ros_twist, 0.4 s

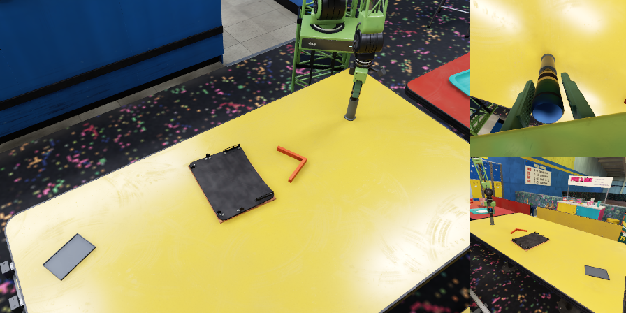R 586 131 900, -1 0 -100, 99 -13 -1, 48. Base. Camera 1988 -98 1971, -66 -14 -73, -18 98 -3

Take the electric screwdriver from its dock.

twist: {linear: {x: 0.000, y: -0.001, z: 0.001}, angular: {x: -0.01, y: -0.01, z: 0.00}}
gripper: {position: 0.011}
cmd_vel: {linear: {x: 0.000, y: 0.000}, angular: {z: 0.000}}
